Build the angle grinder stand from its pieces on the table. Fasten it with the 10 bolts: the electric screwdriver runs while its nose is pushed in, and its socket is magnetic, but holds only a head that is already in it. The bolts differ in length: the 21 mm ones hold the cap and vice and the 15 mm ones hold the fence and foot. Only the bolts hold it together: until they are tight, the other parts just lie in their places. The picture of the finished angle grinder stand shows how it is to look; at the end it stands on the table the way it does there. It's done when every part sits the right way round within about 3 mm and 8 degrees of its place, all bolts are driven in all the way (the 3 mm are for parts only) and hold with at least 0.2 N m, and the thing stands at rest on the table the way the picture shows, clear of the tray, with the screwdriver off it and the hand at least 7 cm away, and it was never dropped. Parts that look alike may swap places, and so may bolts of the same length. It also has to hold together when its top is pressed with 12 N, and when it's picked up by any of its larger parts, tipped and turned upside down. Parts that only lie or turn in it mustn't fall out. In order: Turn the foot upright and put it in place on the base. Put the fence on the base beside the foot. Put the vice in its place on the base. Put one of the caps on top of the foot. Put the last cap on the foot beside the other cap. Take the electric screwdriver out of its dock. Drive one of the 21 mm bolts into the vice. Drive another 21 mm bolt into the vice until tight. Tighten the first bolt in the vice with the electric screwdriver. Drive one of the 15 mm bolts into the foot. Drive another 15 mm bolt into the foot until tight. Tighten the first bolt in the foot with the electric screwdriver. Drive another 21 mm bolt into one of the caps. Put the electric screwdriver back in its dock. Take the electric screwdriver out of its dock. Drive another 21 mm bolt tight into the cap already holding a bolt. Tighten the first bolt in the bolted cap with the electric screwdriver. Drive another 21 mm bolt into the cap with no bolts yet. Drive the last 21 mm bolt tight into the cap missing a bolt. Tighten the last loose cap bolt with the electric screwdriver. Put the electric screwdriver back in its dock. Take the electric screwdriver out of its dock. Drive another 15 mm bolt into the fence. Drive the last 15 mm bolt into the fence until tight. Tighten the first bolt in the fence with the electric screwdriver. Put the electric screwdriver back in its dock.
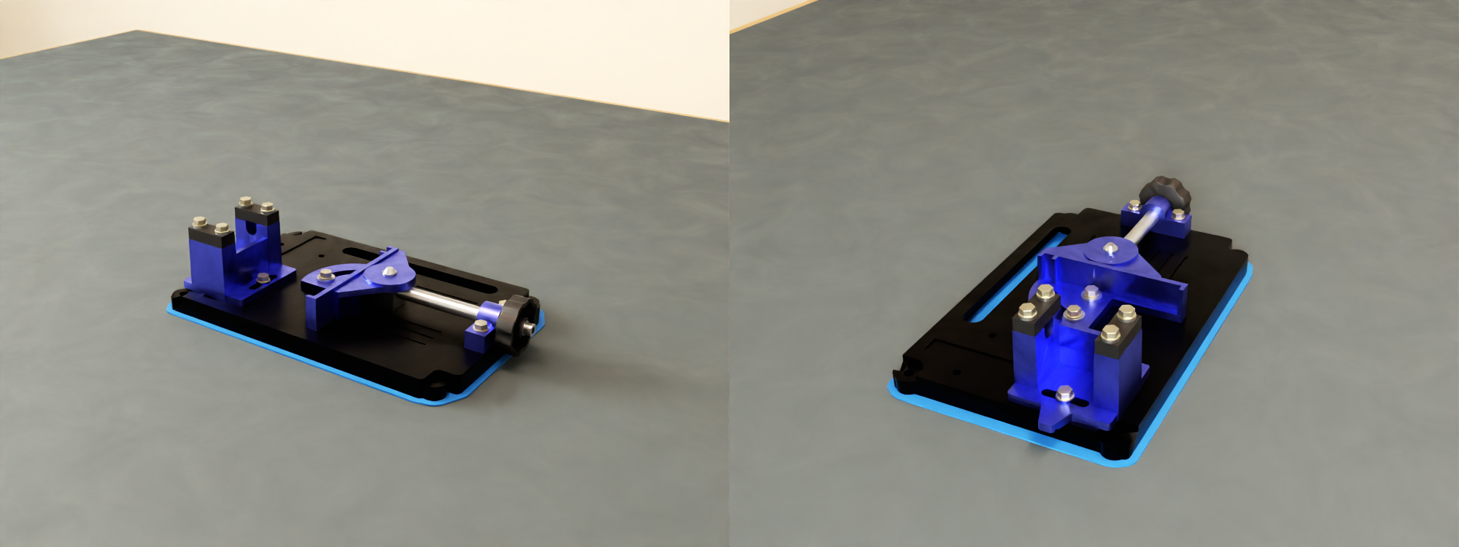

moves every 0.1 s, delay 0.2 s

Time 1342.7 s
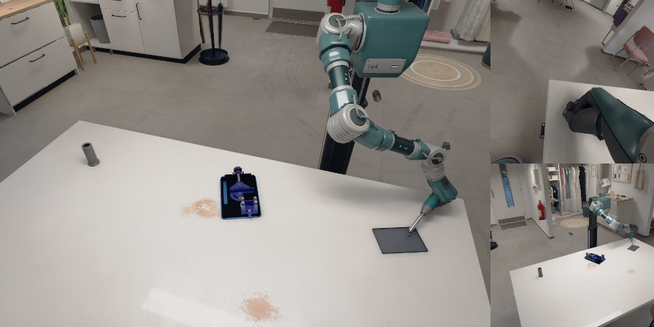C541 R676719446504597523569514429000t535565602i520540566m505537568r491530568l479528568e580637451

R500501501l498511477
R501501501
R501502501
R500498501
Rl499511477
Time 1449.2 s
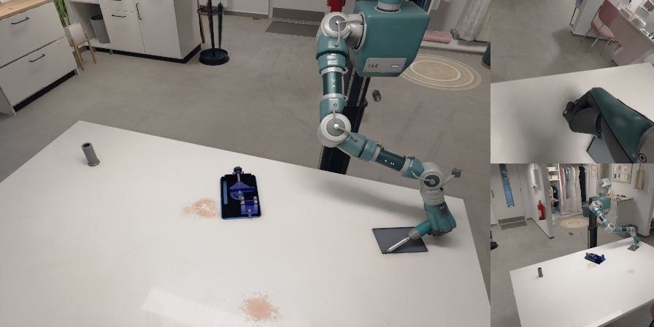C541 R662720414508598519540514410000t535565603i520541565m505537568r491529568l480528568e573650461

R499499503
R499500503
Rr499513482
R498501504505499502500
R497501507512497505500
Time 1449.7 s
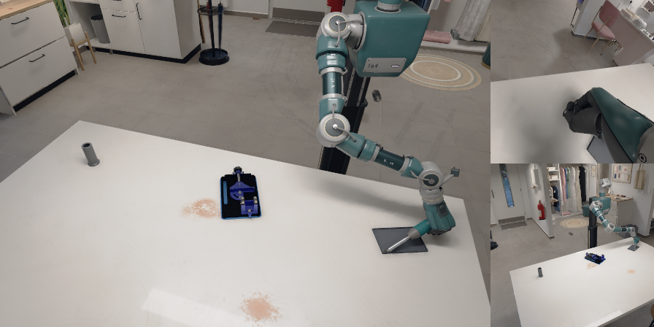C541 R661720415508598519541514410000t534566602i520541565m505537568r491529568l480528568e573650461

R495499508516495507500
R495497508517495507500
R497497504509499502500
R501499498496504497500
R503501494486507493500
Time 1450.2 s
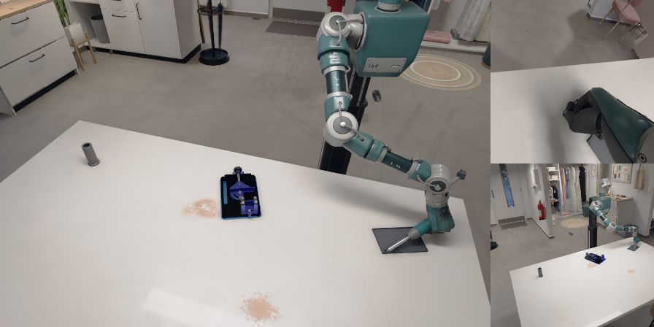C541 R660719418497592538545536418000t534566602i520541565m505537568r491529568l480528568e578646458

R503501492482508492500
R503500491482508491500
R504499491482508491500
R503498491482508492500
R505497492482508492500m500505487e495516516
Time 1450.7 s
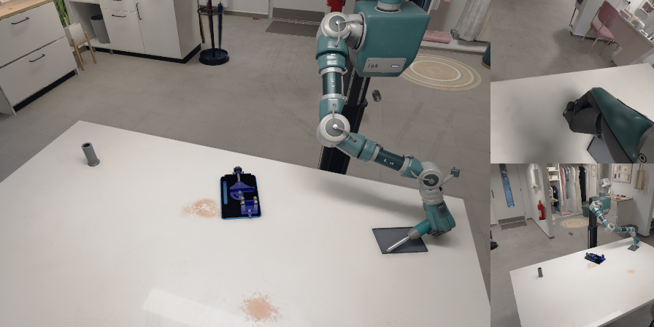C541 R661720413511599512538507408000t534566602i520541565m505537568r491529568l480528568e572652463

R504497492482507492500
R504497492481507492500
R504497492481507492500i500505489
R504496492482507492500t500501499r498513483
R503495493482507492500e507515520
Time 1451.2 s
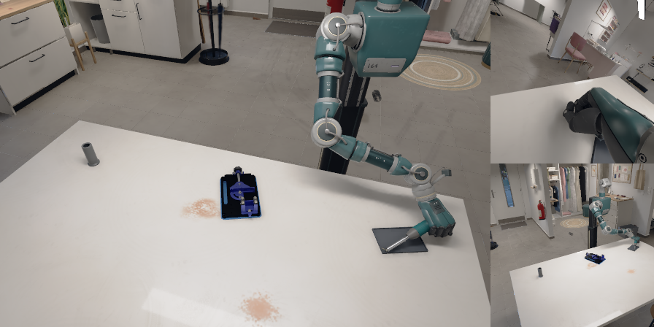C541 R664718407524595479525473407000t534566602i520541565m505537568r491529568l480528568e571661472

R501494492482507492500
R501493493482507492500t499501499
R501493493482507492500
R502495497488505495500r497513482
R501497500497501499500
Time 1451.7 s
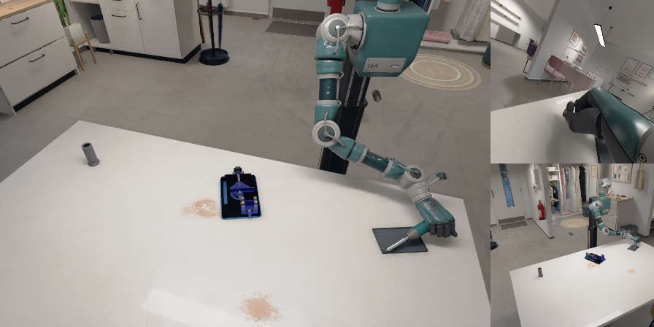C541 R665715402531580449509443418000t535565601i521541565m505537568r491529568l480528568e575668482

R501498502504498501500
R499498503506498503500
R502496505505498502500
R504494505
R505492505
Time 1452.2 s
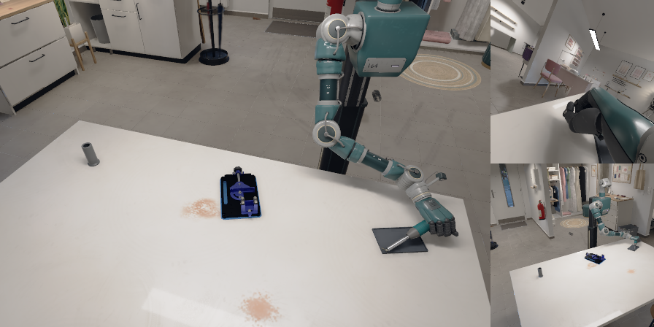C541 R665714402531581451510445417000t534565601i521541565m506537568r491529568l480528568e575668482

R503490506i500505490
R501490506501500502500t500502500
R500491506
R501494504r498513482
R501496504
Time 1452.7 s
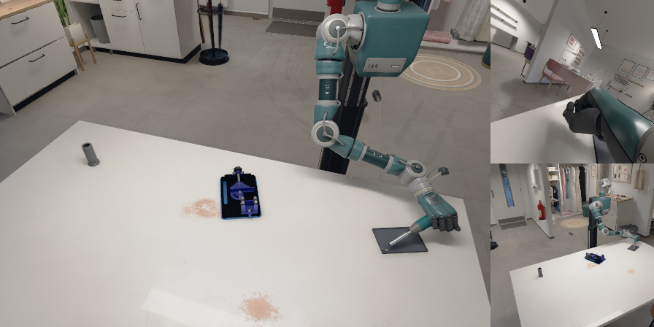C541 R666710405531582452511447416000t535565602i521541565m506537568r491529568l480528568e573668482

R501498503m500506488
Rt499502498
hold
hold
hold
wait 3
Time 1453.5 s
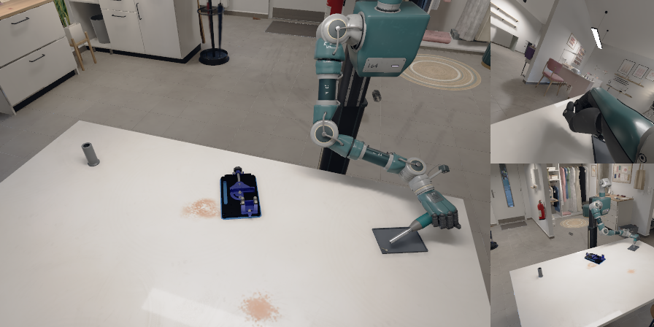C541 R666710406531582452511447416000t534566601i520541565m505537568r491529568l480528568e573668483

Rt499501499
Rm499506488
hold
hold
hold
hold
hold
hold
Rr498513483
hold
hold
hold
hold
Rt500501500
Rl499511479
hold
hold
Ri499505490
hold
Rt499502499l498511480
hold
hold
hold
hold
Rt499502498
hold
hold
hold
hold
hold
hold
Ri500505490
hold
Rt500501500
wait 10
Rt499501498
hold
hold
Rr498513482
hold
Rt500501500
hold
hold
hold
hold
Rt499502500
hold
hold
hold
hold
hold
hold
hold
Rt499502498
hold
hold
hold
hold
hold
hold
hold
hold
Rt500501499
hold
Rm500506488
hold
hold
hold
hold
hold
hold
Ri499505490
hold
hold
hold
hold
hold
Rm499506488
hold
Rt499501500
hold
R501497501
R501492501
R500484502500499499500e494496495
R498476504501497495500
R494470505503494490500
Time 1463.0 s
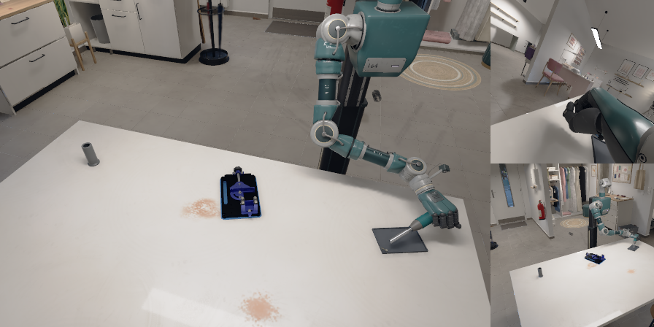C541 R666708406531582452511447416000t534565602i520541565m505537568r491529568l480528568e572668482

R489467506505492487500e466493495
R486466505507492485500t499502499
R484468504508492485500e462487493
R483470501508491485500
R480472498509491485500e463479490
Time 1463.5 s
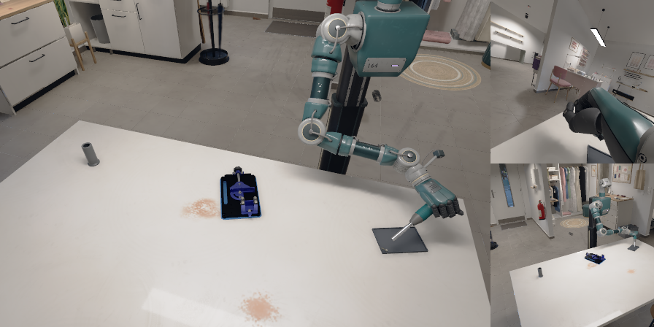C541 R663693408553576463509451413000t534565602i520541565m505537568r491529568l480528568e556664480

R479473496510492485500t500502498
R479474493511492486500e466472487
R479476492511492487500m500506488e468469484
R478477490512492487500t499501499r498513483
R476479489512492487500i500505490
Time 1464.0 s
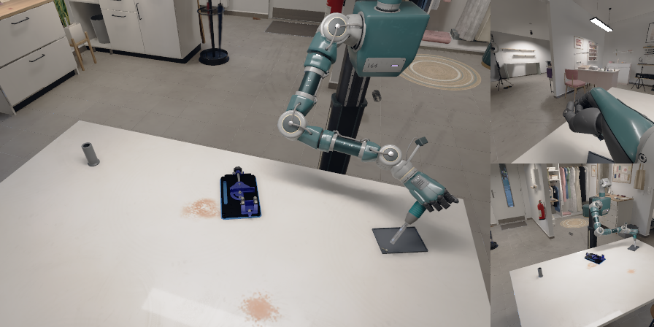C541 R653679407576563484510464407000t535566601i520541565m505537568r491529568l480528568e539653476

R475481487512492488500
R475484486513492489500
R476485484513491489500
R477488482514491490500e495452476
R478491480514492490500e503460477
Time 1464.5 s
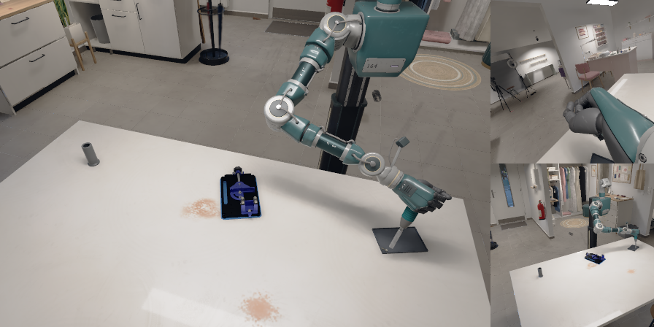C541 R641669402590544508517482403000t534565601i521542564m505537568r491529568l480528568e528632466

R481495482514492491500
R484499483513492492500
R488503488511493494500
R494509494i498504492l499511481
R499510499
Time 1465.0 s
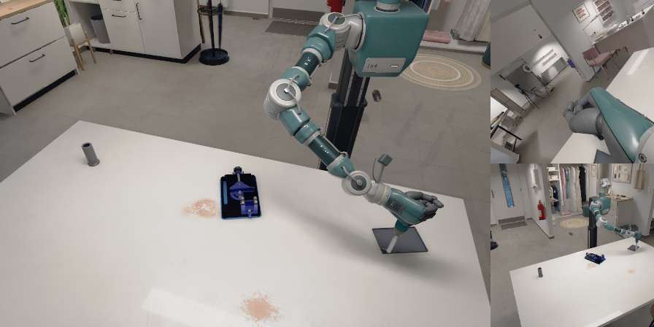C541 R631666393593522529530502404000t534565601i521542563m505537568r491530568l480528567e532619457

R501506502
Rt500501500
Ri498504493
Rl498511481
hold
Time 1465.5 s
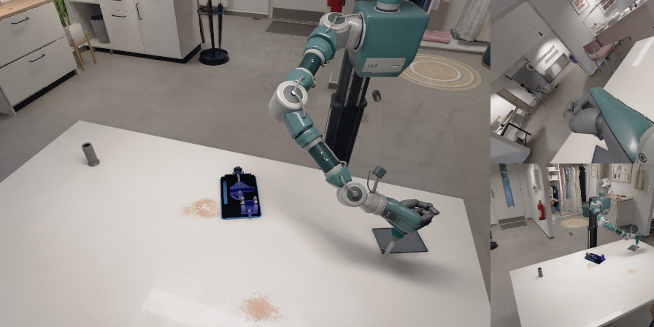C541 R630669392593520531531504405000t535565602i521542563m505537568r491530568l479528567e534621457

hold
hold
hold
hold
Rt500502499r499513483
Ri497504494
Rl499511480
Rt499502499
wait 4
Rm501505487
hold
hold
R501501501499499500500t499501499r499513482
R500503501
R500504502
R500503502i496504495
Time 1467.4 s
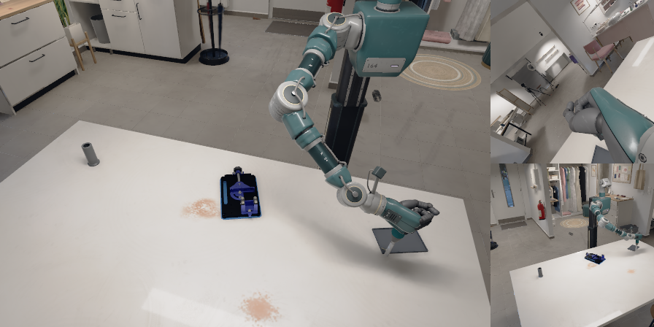C541 R630670392593519532532503405000t534566602i521542563m505537568r491530567l479528567e535622457

R501503501
R501504501
R501503501
R500503501i496503495r498513482
R500502501
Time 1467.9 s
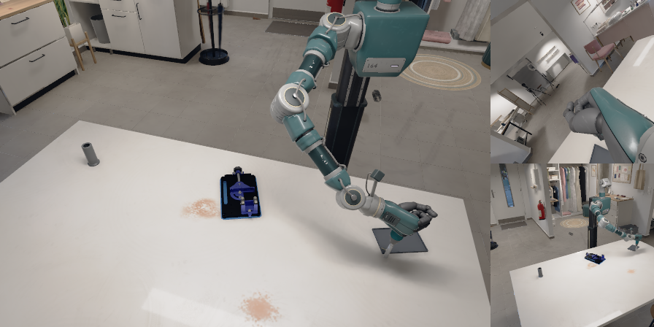C541 R630672392593519532532503405000t534566602i521542563m505537568r491530568l479528567e535623457

R500502501
R501502501t500501499
R501502501
R501499501
hold
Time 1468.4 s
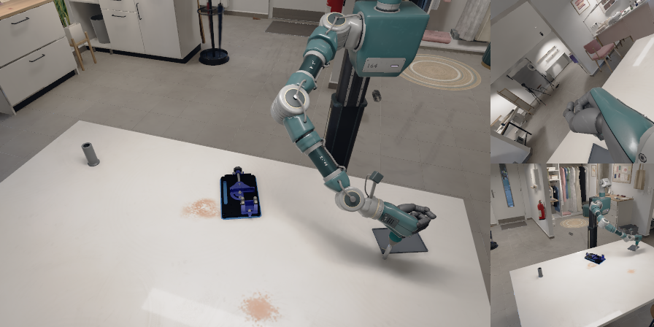C541 R630673392593520532532503405000t535566601i521542563m505537568r491530568l479528567e536624457

hold
hold
hold
Rr499513482
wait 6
Ri496502496
Rt499500500
hold
hold
hold
Rt500501500
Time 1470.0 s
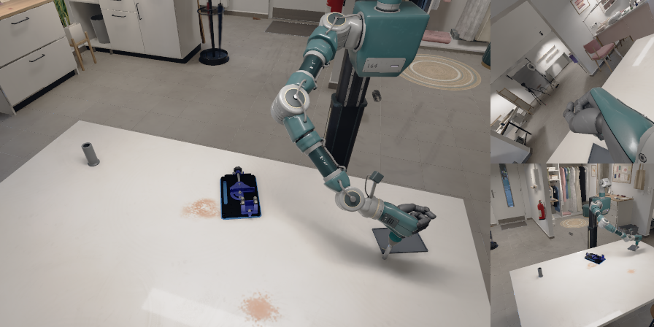C541 R630673392593519532532503405000t535565602i521542563m506537568r491530567l479528567e536624457

Ri495502496
Rl499511479
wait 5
Rt500501499
hold
Rt500502499
Rm502505486
hold
hold
hold
hold
Rm501505486
hold
Ri495502497
Rt499501498
hold
hold
Rm500505486
Rt500501500
Rr500513482l499511480
Ri495501497
hold
hold
Rr499513482
hold
hold
Rt500501500
hold
hold
hold
Rt499501499
hold
hold
R501497501500500500500
R500494502
R500492503
R500492504499500500500
R502495506
R503498508m500505486
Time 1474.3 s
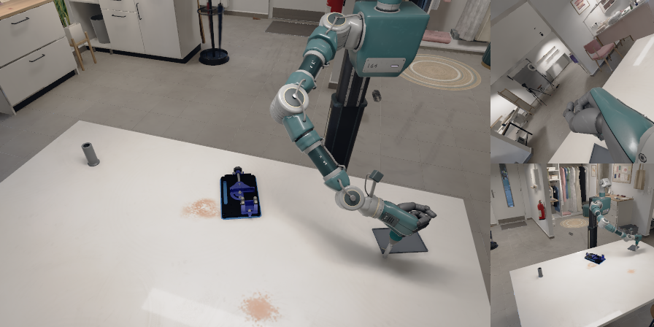C541 R629671392593519532532503405000t534565602i521542564m506537568r491530567l479528567e534623457

R503500507
R502499506
R502499504i495501498
R503499504r498513482l500511480
R503499504
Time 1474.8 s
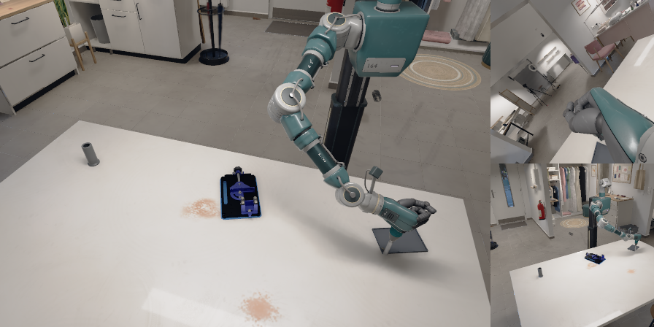C541 R630671395593518532532503405000t534565602i521542564m506537568r491530567l479528567e533623458

R504498504
R503499503r499513482
R504499503
R504499504
R504498504
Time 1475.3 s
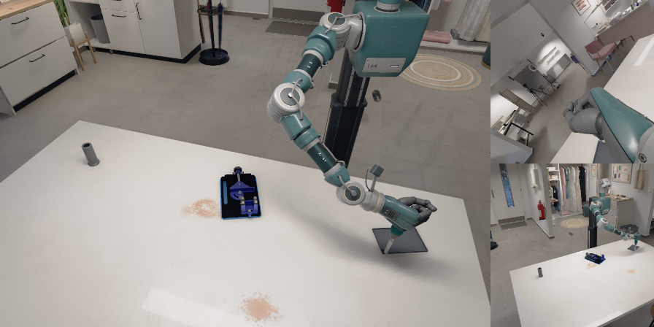C541 R631671396593518532532503405000t534565602i521542564m505537568r491530568l479528567e533624459

R503499504t500501499
R503499504
R504500504
R504499504
R504499504r500513482
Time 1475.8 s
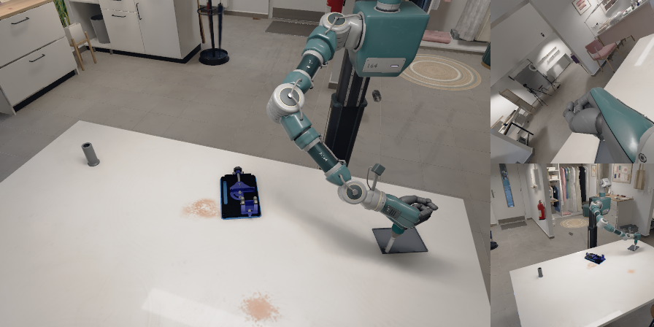C541 R633671398593518532532503405000t535565602i521542564m505537568r491530568l479528567e532624459

R503498504
R503499503i496501498
R503499503
hold
R502499503m499505486l499511480
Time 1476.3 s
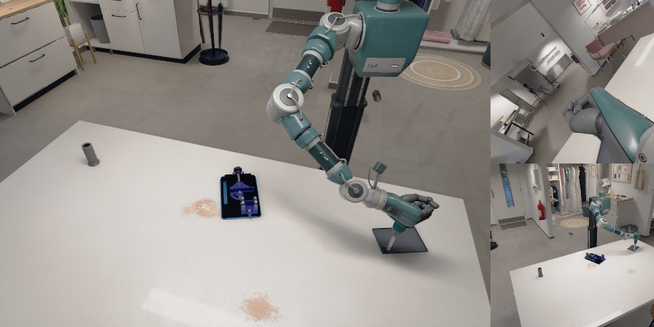C541 R634671399593518532532503405000t535565601i521542564m506537568r491530568l479528567e532624459

R501498502
R501497500t500501500r499513482
R500495499
R500493500
R499493503
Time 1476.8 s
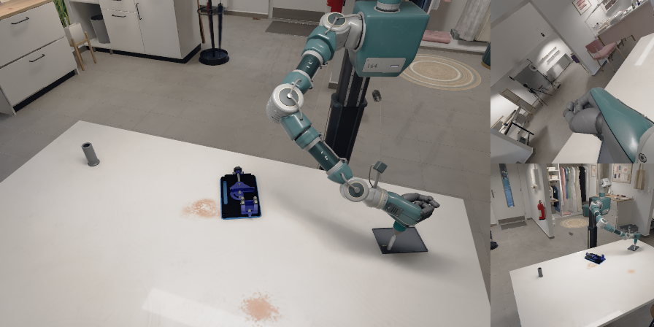C541 R634670399593518532532503405000t535565602i521542564m505537568r491530568l479528567e532624459

R499494506
R500496512
R500497516
R500499517
R500499515
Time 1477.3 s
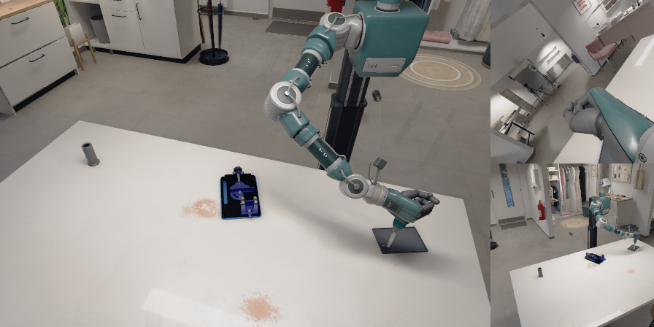C541 R633668402593518532532503405000t535565602i521542564m505537568r491530568l479528567e529623461

R501500510
hold
Rt499501499
hold
hold
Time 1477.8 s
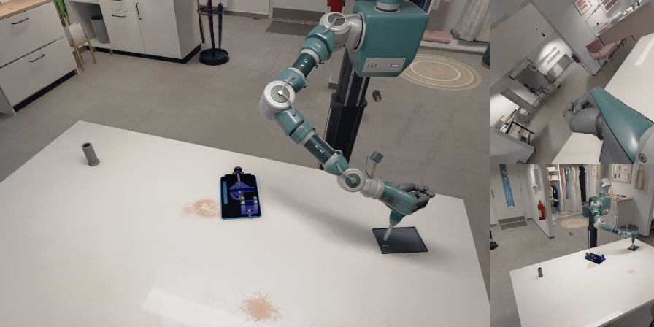C541 R633668407593518532532503405000t535565602i521542564m505537568r491530568l479528567e526624463

hold
hold
hold
hold
hold
hold
hold
hold
hold
Ri496500498m500505486
hold
hold
Rt500502499
hold
hold
hold
hold
hold
hold
hold
Rt499501499
Rr498513482
hold
hold
Rt500501499r499513482
hold
hold
hold
hold
hold
hold
hold
Rt500501500
hold
Rr500513482
hold
hold
hold
hold
hold
Rm499505486r499513482
Rt499501499
hold
Ri497501498
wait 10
Rt500501499
hold
hold
R501502500
R502505498500500502500
R502506498
R501505498
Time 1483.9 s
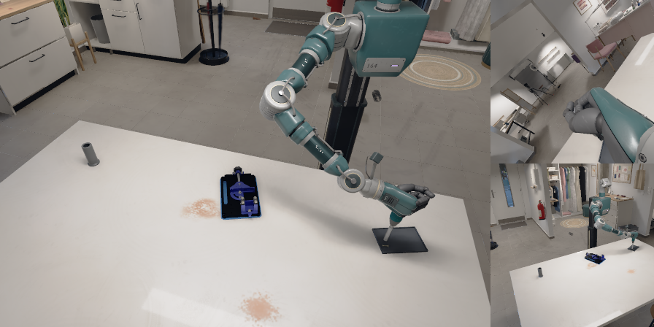C541 R633669406593518532532503405000t535565601i521542564m505537568r491530568l479528567e527624463

R500505499
R501503500t500501500
R501502501
R500501501
R499500500
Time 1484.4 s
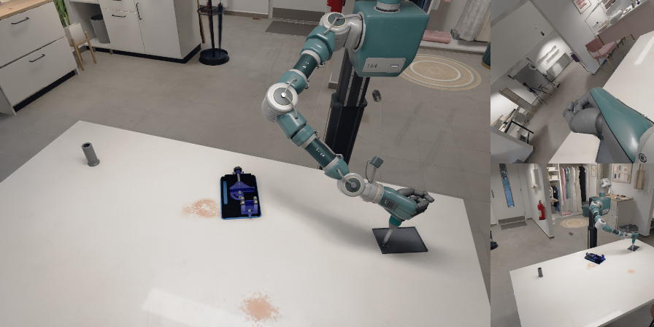C541 R633672405593519532532503405000t535565602i521542564m505537568r491530568l479528567e528625462

R498499500
R498499499i497500498
R498499499l500511480
R499498499m500505486
R499499499
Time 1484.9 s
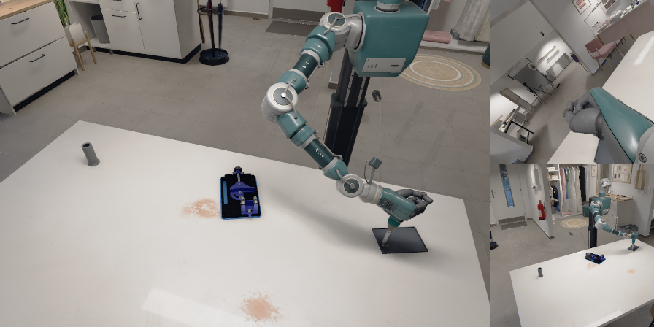C541 R632672404593519532532503405000t535565602i521542564m505537568r491530567l479528567e528625462

R499499499
R500499499t499501499
R500499499r498513482
R500499498
R500499498
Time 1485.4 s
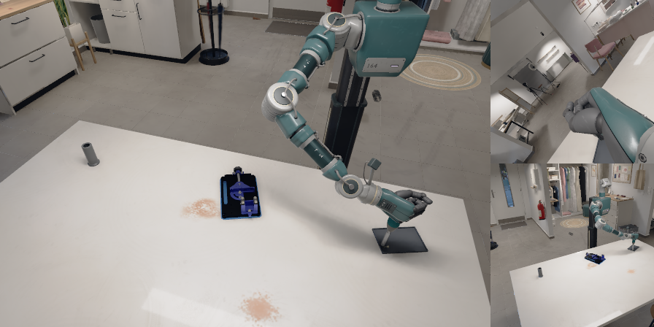C541 R631672403593519532532503405000t534565602i521542564m506537568r491530568l479528567e529625462

R501499498r499513482l499511480
hold
R501499499
Rm499505486
R501499499
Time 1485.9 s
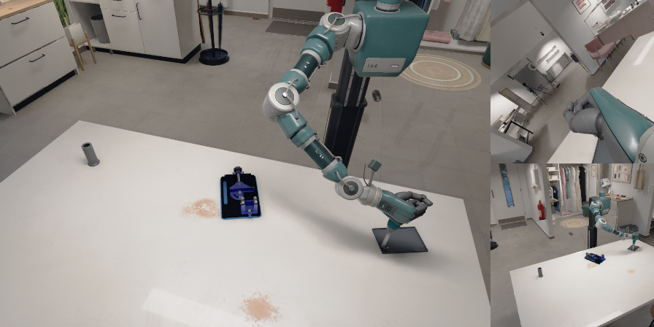C541 R631672402593519532532503405000t534565602i521542564m506537568r491530568l479528567e529624461

R501499500i497500499
hold
R500498501
R500497502
R500495503
